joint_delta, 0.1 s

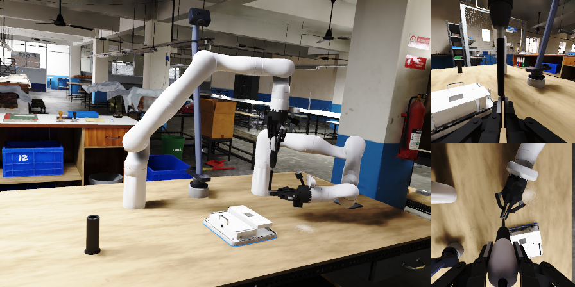R joints 53 38 -17 52 10 91 13, 334 167 315, -1 0 -100, 98 -18 -1, 34. L joints -51 91 -58 98 -1 71 122, 341 188 107, -50 -86 -6, -87 50 0, 3. Camera 1456 -725 551, -86 47 -18, 47 88 8

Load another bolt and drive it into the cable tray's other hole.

R500500500506500494499466 L500500499500499501500501
